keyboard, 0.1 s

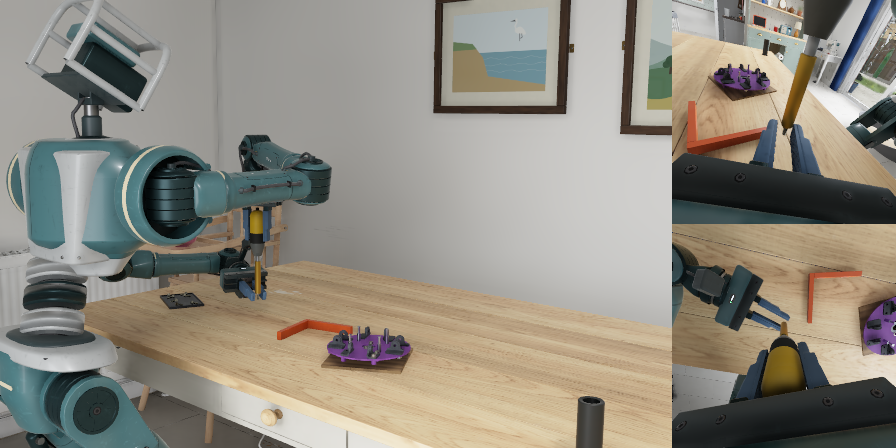R -187 303 1877, 0 100 0, 95 0 -32, 36. L -190 449 1886, 44 21 -87, -89 -1 -45, 18. Base. Camera 543, 0 14 99, 100 0 0

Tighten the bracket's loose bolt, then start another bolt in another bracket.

R> x36
